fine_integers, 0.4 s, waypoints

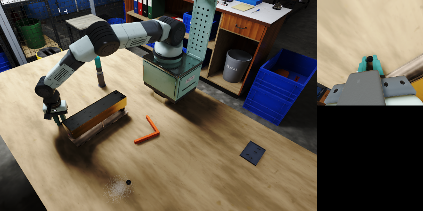R 573 -204 21, 0 0 -100, -87 49 0, 18. Camera 754 585 790, -55 -48 -68, -69 72 4
57347,-20413,2072,15827,-27135,17,1815

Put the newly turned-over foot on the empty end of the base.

57860,-14556,13556,19868,-24281,-8,1423
